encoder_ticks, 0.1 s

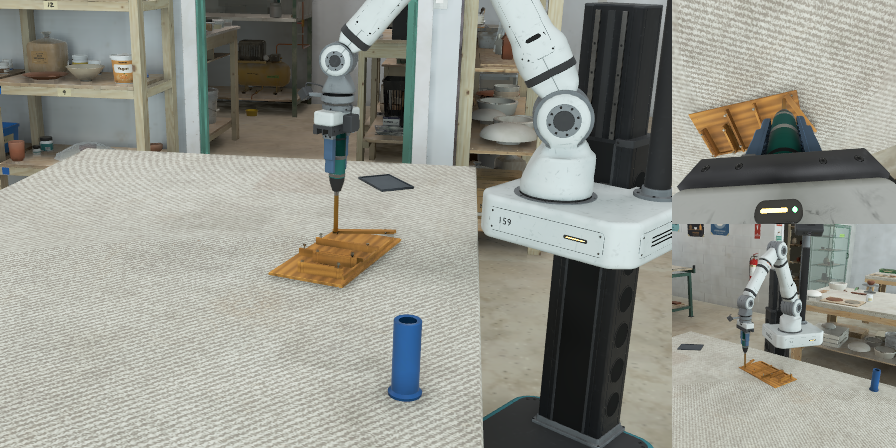R joints 57 23 118 0 39 20, 309 -383 921, 1 -1 -100, -98 -21 -1, 35. Torso joints 480. Base. Camera 1557 851 1335, -68 -67 -30, -71 71 1
2697,2306,3386,2051,2492,2280,35,480,0,0,2048

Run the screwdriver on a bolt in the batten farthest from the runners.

2697,2310,3386,2052,2492,2280,25,480,0,0,2048
